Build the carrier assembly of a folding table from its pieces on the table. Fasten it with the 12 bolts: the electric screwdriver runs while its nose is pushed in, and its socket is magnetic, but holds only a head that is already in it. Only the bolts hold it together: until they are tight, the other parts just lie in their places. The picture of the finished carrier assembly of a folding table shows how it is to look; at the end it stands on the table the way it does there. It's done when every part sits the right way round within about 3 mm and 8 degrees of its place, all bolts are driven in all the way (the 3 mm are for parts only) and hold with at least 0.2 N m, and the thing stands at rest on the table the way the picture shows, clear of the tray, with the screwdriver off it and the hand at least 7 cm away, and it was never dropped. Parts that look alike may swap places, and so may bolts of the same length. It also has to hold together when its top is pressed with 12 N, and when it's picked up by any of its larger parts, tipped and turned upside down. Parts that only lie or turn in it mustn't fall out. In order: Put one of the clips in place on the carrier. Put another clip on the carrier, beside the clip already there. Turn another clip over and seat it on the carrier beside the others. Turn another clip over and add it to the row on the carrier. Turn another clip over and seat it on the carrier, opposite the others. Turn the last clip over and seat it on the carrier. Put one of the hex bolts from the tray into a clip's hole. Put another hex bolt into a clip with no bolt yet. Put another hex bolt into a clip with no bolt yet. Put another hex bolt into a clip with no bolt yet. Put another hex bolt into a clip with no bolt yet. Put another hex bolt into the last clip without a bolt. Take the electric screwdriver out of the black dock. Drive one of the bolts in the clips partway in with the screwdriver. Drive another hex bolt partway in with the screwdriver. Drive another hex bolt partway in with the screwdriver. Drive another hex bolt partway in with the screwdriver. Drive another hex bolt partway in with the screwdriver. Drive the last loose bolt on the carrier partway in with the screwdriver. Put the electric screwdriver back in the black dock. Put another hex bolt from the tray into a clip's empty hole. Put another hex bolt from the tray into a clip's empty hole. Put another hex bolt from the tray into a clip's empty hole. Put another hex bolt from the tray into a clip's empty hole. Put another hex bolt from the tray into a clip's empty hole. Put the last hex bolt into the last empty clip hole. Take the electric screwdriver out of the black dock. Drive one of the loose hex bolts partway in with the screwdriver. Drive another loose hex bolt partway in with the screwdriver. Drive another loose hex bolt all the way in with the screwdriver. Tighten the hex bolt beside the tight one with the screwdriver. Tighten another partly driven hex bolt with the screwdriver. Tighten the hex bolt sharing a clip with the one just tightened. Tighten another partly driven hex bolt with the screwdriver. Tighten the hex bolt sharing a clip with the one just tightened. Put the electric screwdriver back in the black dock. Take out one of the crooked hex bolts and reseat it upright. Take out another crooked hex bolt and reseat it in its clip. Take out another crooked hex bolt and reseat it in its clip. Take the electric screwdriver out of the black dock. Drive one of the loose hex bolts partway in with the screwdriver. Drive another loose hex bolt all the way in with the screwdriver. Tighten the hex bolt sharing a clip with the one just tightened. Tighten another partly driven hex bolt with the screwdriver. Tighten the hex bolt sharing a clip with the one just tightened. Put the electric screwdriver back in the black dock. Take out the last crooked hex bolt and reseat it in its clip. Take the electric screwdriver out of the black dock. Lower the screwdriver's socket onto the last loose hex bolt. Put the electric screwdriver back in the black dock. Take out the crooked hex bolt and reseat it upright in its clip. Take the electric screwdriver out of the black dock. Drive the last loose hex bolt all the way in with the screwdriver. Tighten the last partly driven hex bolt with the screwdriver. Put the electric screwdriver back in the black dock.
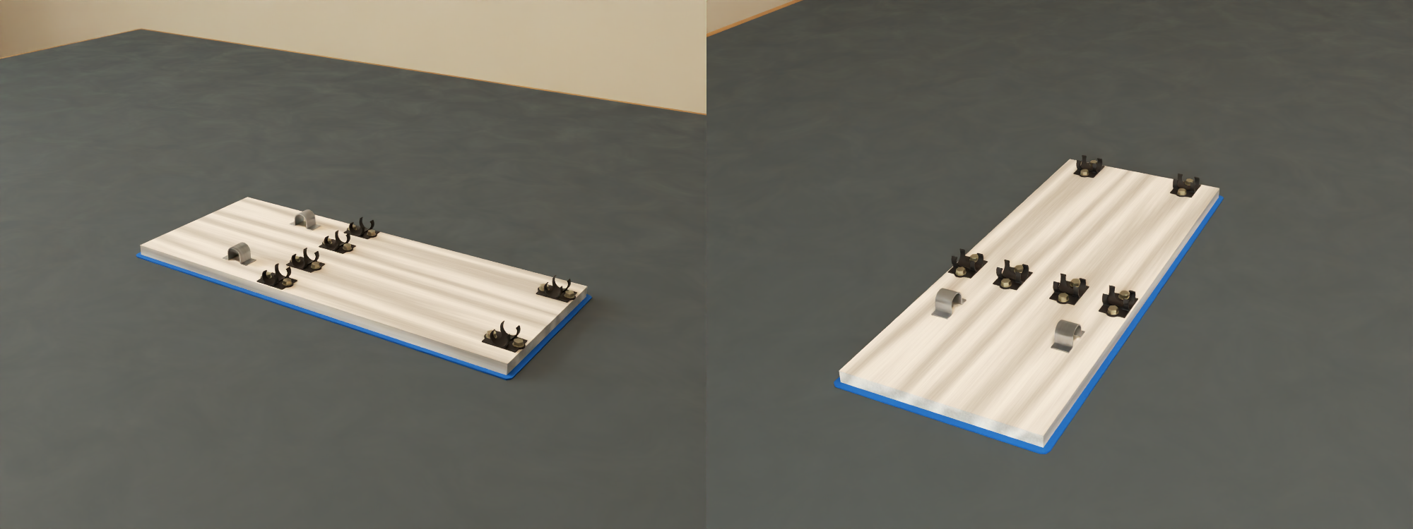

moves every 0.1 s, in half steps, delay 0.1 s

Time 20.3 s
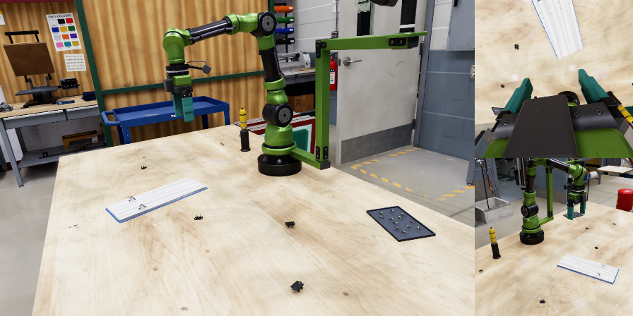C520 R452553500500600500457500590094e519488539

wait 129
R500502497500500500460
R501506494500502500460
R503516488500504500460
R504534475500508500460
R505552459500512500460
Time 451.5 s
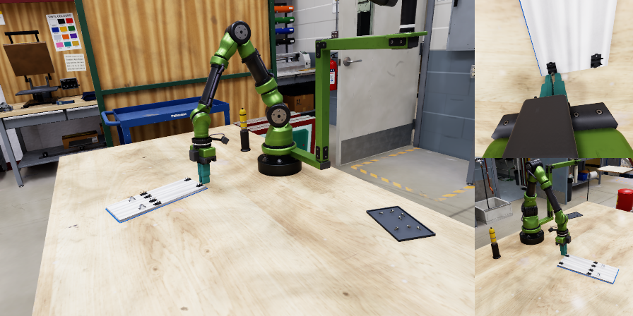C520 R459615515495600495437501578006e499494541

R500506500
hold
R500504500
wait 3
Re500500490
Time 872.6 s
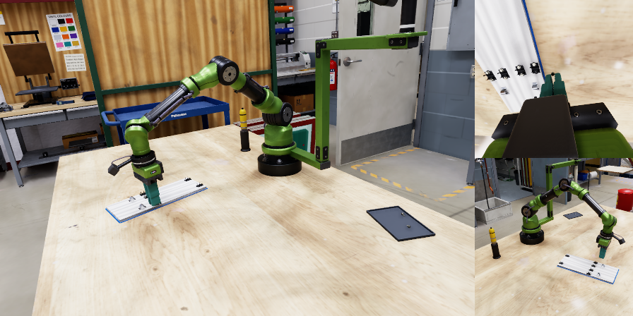C520 R426611471505600504564500423006e486519499

R500500500500500500500
hold
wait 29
R498500501
R495500506
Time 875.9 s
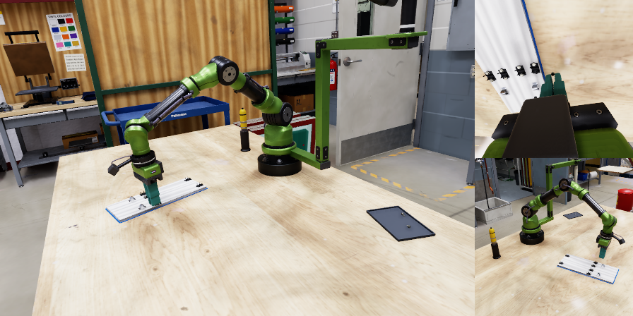C520 R426611471505600504564500423006e486519499

R487502517
R480504527500502500500
R477506529
R477506526500502500500
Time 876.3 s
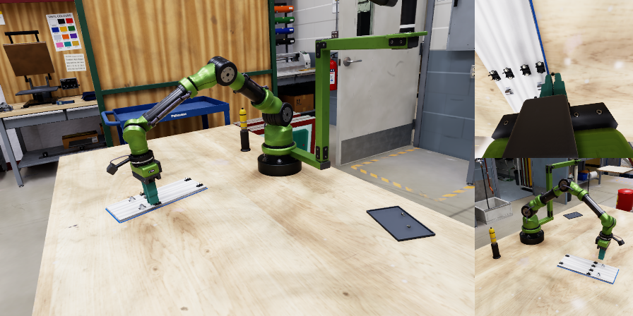C520 R423611475505600504563500422006e483520501

R486506518
R493506510
R498508504
R498510501
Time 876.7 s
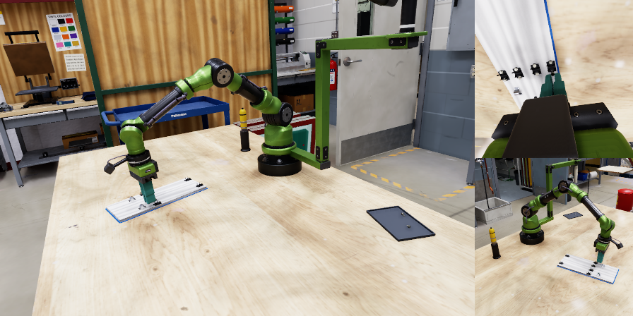C520 R420613479505600504563500422006e482521502

R500510500
R500508500
hold
hold
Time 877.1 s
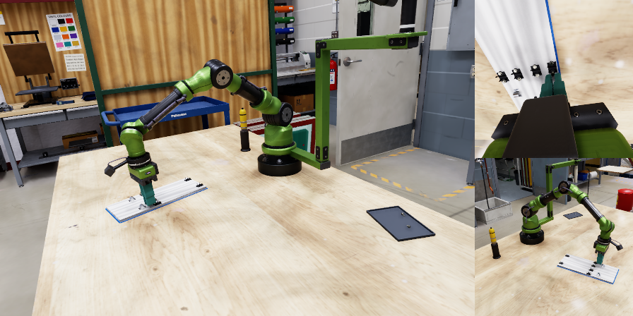C520 R420614479505600504563500422006e481522502

hold
hold
Re508506484
hold
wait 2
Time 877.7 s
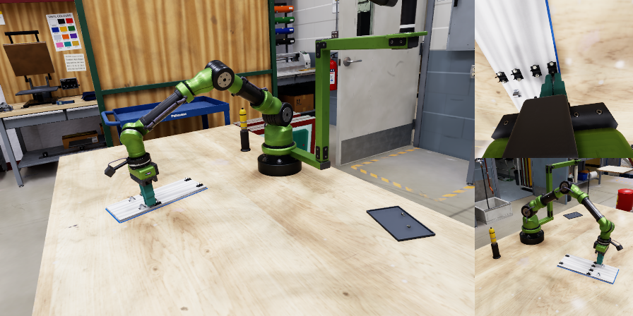C520 R420614479505600504563500422006e482522500

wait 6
R500500500500502500500
hold
R500502500500502500500
R500502500500502500500
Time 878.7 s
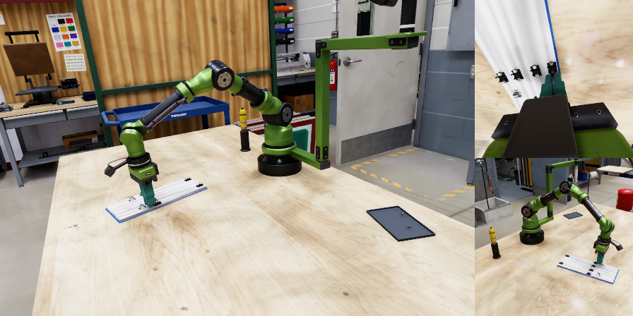C520 R420614479505600504562500421006e482522500

R500504500
R500504500
R500504500
hold
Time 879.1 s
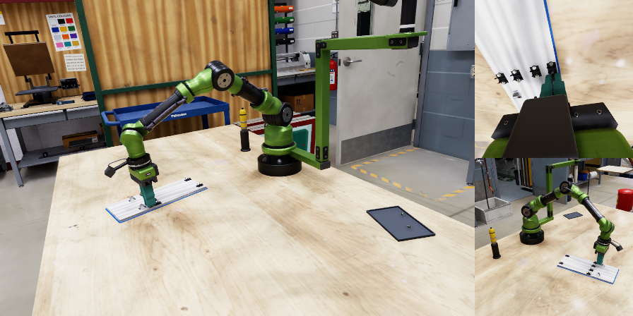C520 R420615479505600504561500421006e482523499

hold
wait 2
Re504502492
hold
hold
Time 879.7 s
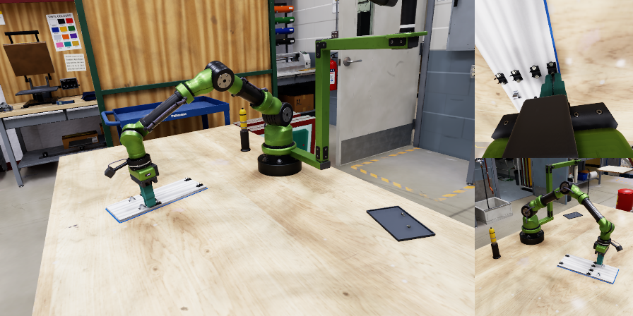C520 R420615479505600504561500421006e483523499

hold
hold
hold
hold
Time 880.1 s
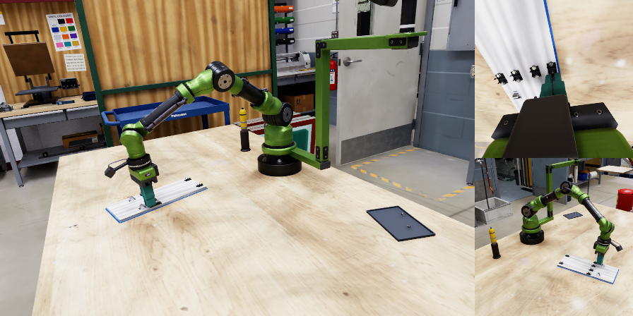C520 R420615479505600504561500421006e483523499

hold
hold
hold
R502500499
R502500499500498500500
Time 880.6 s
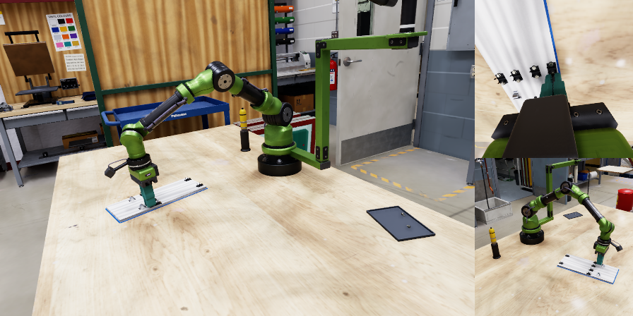C520 R420615479505600504561500421006e483523499

R502502499
R500504500
R500506500
hold
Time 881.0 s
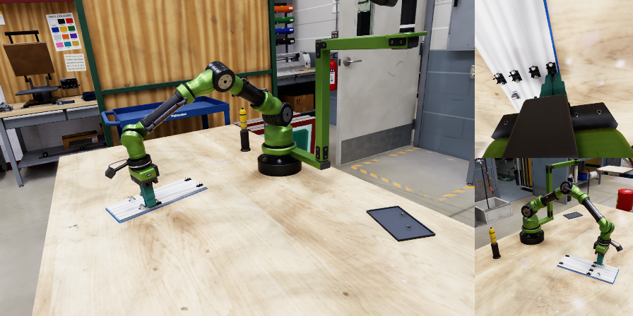C520 R420616478505600504562500421006e483523498

hold
hold
hold
hold
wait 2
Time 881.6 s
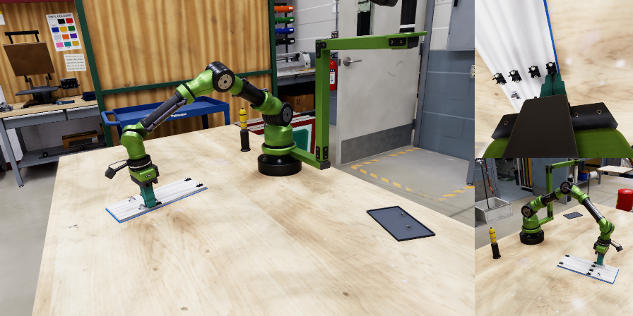C520 R420616478505600504562500421006e483523498

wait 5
R501498502
hold
R501498502500502500500
R500500500
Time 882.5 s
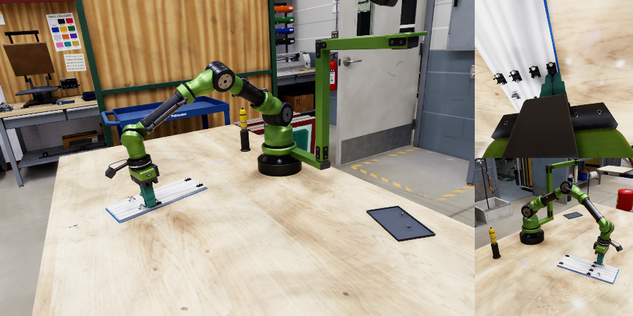C520 R420616479505600504561500421006e483523498

R500502500
R500504500
hold
hold
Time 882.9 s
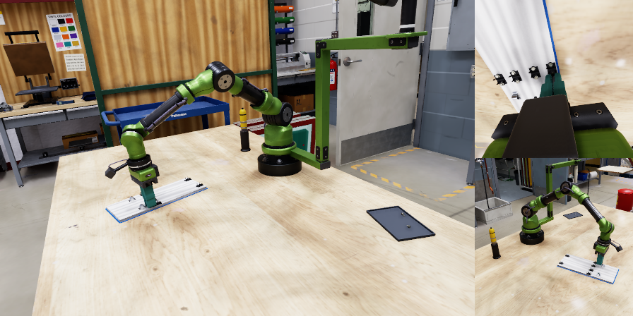C520 R420616479506600504561500421006e483523498

hold
hold
hold
Re508506487
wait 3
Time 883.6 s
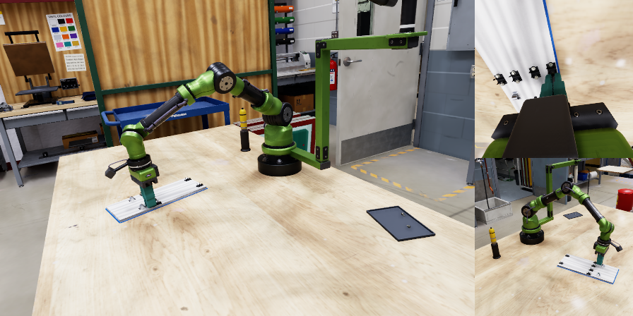C520 R420616479505600504561500421006e484524497

hold
R500500500
R502498499500498500500
R502498499500496500500
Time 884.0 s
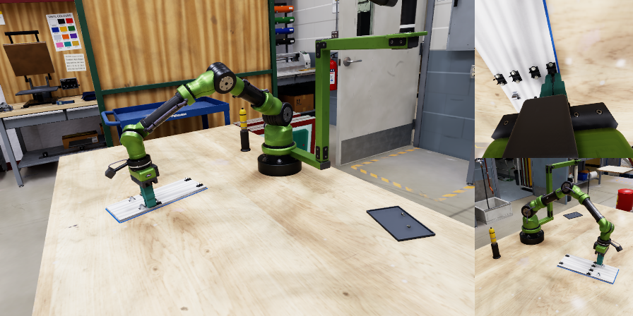C520 R420616479505600504562500421006e484524497

R502498499500494500500
R500500500500494500500
hold
R500502500
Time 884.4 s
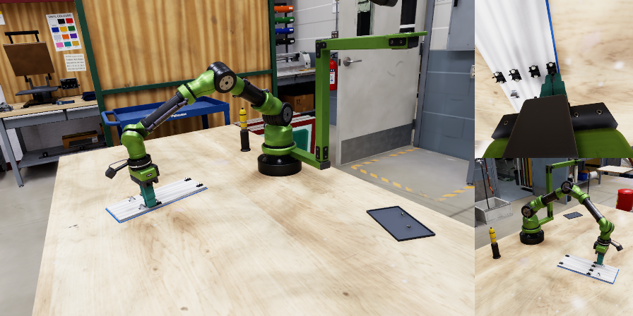C520 R420616478505600504564500423006e484524497

hold
R502504499
hold
hold
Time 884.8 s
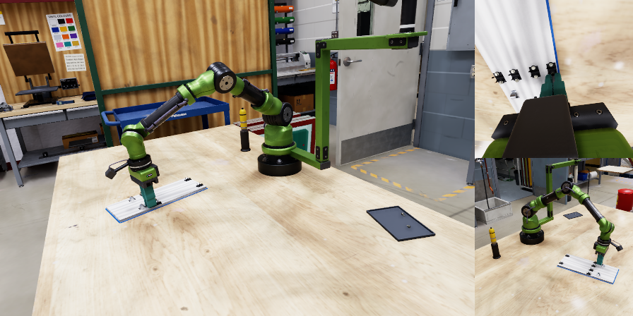C520 R420616478505600504564500423006e484524497

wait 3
Re503506493
hold
hold
R503502500499500498515
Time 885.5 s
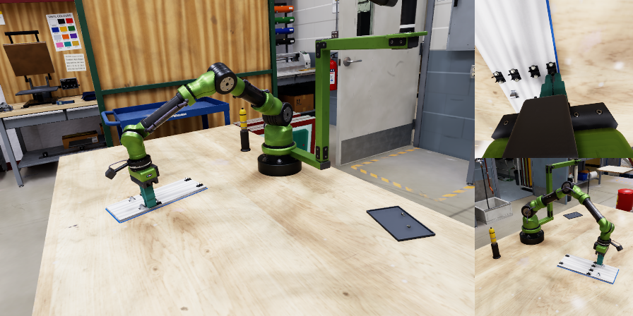C520 R420616478505600504564500424006e484524496

R503502500499500498507
hold
hold
R498500501
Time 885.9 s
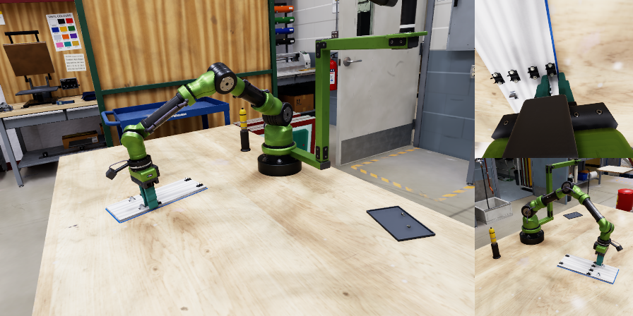C520 R421616478506600504565499424021e484524496

R498498501
R499492498
R497484500
R497482500
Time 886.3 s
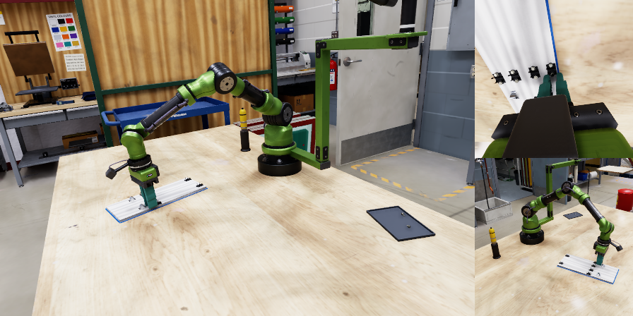C520 R420615478506600504564499423013e484524496

R499488498
R500494500
R500498500
hold
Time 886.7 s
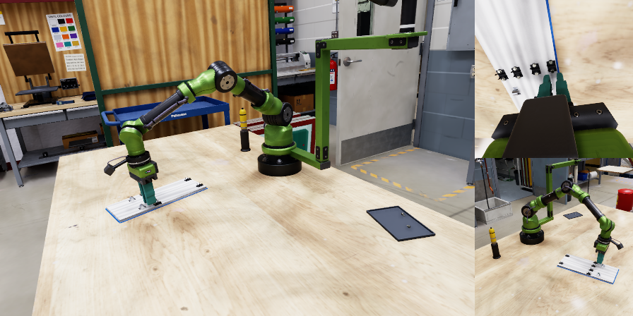C520 R420613478506600504564499424013e485523497

hold
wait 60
R500496500
R500490500
R502478499
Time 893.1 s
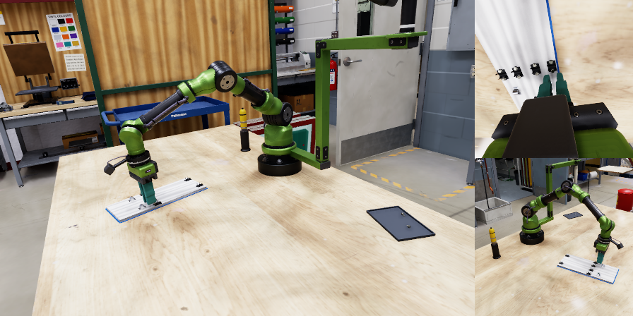C520 R420612478506600504564499424013e485523497

R503466498500498500500
R513466488500490500500
R527478476502480499500
R547492459502464499500
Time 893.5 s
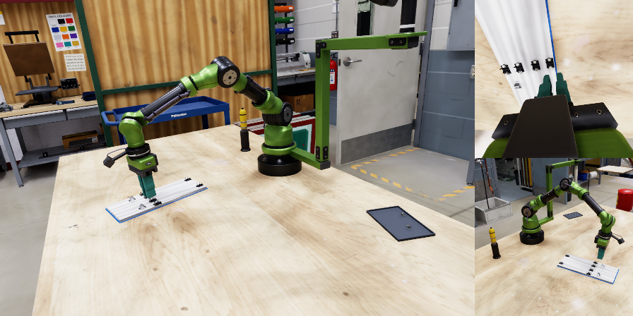C520 R423606476505600505570499429013e488519497

R563500444502450499500
R578502434500442500500
R586502431500438500500
R588502431502436499500
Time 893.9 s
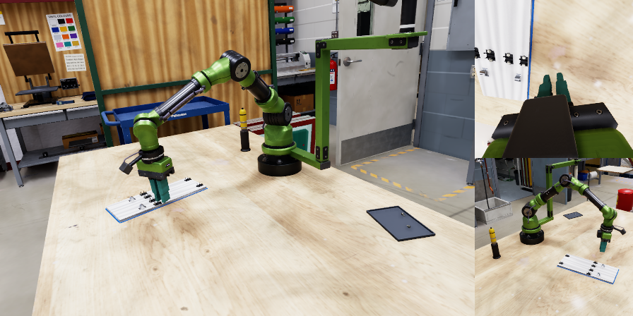C520 R439606462503600507593500462013e497515494

R588504434503436500500
R589502436500436500500
R590502437500434500500
R591502442502434499500
